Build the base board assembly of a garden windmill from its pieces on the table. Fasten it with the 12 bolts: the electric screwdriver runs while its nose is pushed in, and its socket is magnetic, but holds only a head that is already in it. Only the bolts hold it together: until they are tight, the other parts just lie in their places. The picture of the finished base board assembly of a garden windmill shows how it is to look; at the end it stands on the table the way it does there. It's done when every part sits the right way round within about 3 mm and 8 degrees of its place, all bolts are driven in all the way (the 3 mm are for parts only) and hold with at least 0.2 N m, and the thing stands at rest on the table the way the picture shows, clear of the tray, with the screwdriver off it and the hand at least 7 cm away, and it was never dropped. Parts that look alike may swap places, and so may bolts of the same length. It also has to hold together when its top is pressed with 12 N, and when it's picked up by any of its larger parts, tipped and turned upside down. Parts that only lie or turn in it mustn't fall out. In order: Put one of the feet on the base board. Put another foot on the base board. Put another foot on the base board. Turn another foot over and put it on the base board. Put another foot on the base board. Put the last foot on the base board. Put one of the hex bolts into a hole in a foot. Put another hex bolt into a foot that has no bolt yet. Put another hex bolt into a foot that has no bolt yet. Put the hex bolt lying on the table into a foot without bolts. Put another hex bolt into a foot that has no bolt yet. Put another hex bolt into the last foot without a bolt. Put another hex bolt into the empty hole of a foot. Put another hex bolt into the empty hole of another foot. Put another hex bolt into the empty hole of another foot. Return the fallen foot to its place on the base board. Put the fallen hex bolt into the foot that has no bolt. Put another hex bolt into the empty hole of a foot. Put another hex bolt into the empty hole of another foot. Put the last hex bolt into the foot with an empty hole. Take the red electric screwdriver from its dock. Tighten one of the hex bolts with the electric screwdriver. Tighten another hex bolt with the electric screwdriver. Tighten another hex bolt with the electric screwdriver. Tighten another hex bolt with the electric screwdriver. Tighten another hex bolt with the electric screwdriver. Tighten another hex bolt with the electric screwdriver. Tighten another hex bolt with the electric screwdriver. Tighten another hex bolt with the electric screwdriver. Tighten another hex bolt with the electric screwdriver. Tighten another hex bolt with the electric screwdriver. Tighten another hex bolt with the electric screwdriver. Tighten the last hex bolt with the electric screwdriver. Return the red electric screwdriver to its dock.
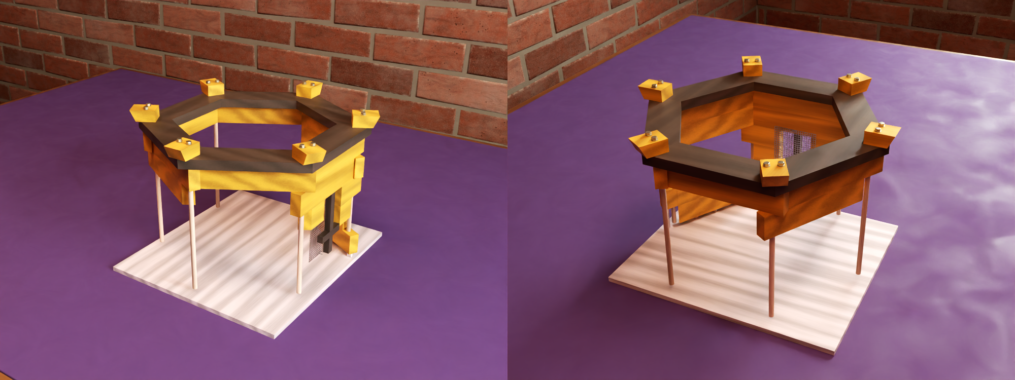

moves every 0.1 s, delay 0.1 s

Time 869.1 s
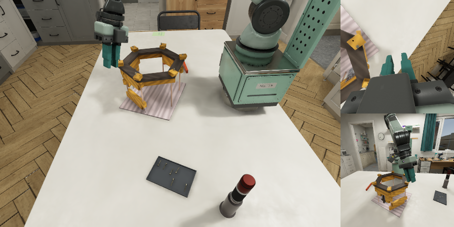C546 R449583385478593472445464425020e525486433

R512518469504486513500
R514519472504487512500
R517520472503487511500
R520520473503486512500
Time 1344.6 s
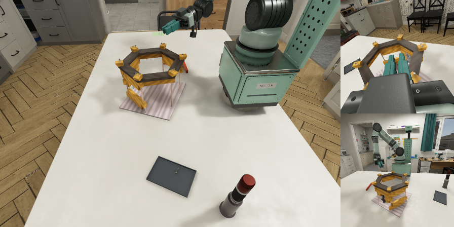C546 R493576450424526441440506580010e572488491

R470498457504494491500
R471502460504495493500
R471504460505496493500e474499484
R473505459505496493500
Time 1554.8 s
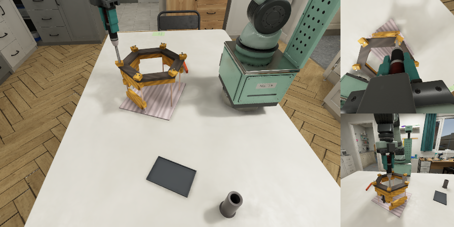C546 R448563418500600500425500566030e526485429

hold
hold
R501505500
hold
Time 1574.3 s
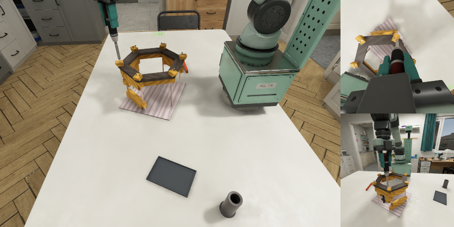C546 R447561422499600500425500566030e527484430

hold
hold
R500505500
R500506500
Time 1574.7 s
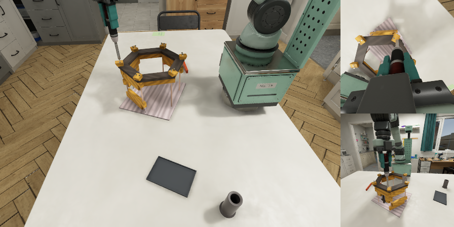C546 R447561422499600500425500566030e526484430

hold
hold
hold
R501505500
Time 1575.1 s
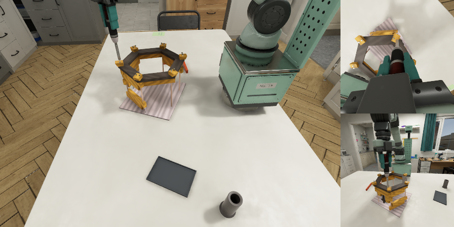C546 R447562422500600500425500566030e526484430

hold
R500505500
R500505500
hold
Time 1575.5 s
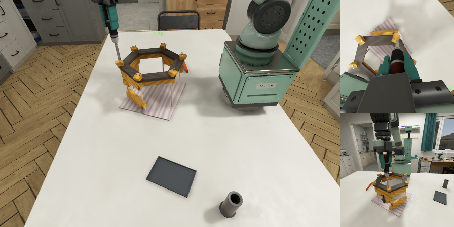C546 R447562422500600500425500566030e526484430

R500505500
R500506500
hold
hold
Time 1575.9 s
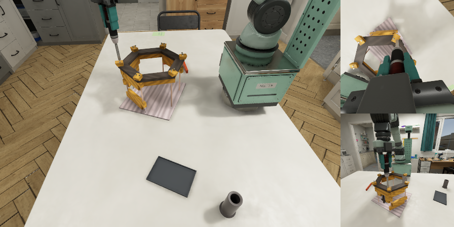C546 R447562422500600500425500566030e526485430

hold
hold
R501506500
hold
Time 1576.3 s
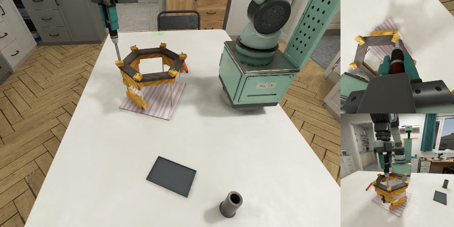C546 R447563422500600500425500566030e526485430

hold
R500505500
hold
R500506500
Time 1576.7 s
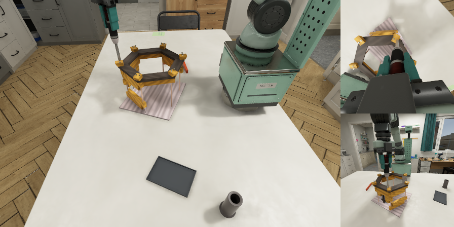C546 R447563422500600500425500566030e526485430

hold
hold
hold
hold
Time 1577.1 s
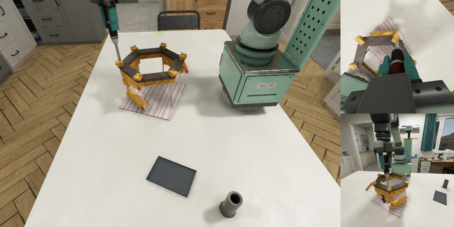C546 R447563422500600500425500566030e526485430

hold
R501506500
hold
hold
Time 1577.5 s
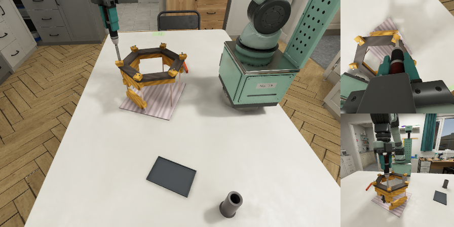C546 R447563422499600500425500566030e526485430

hold
hold
R500506500
hold
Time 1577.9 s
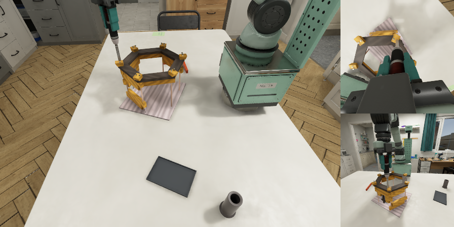C546 R447563422499600500425500566030e526485430

hold
hold
hold
hold
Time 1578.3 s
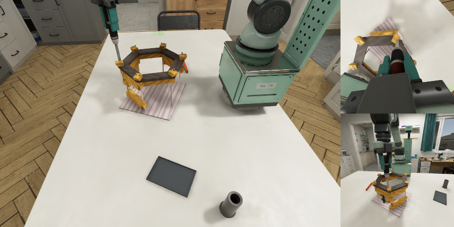C546 R447563422500600500425500566030e526485430

R500506500
hold
hold
hold
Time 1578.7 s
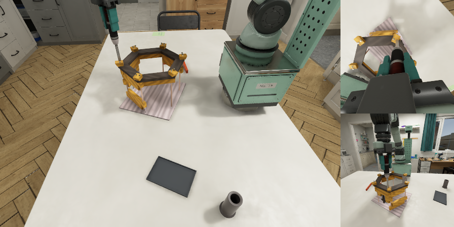C546 R447564422500600500425500566030e526485430

hold
hold
R501506500
hold
